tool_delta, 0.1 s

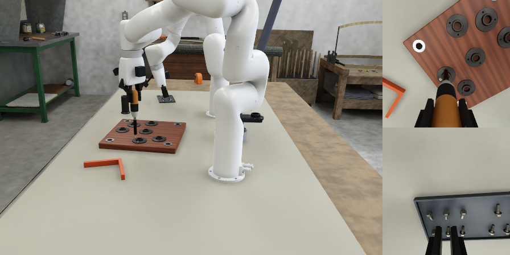R -142 516 1995, 29 96 2, -11 1 99, 11. L -217 354 1324, 2 100 0, 65 -1 76, 31. Camera 565, 1 34 94, 100 -2 0

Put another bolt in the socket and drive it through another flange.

R501499505499500500500 L500500499500500500488
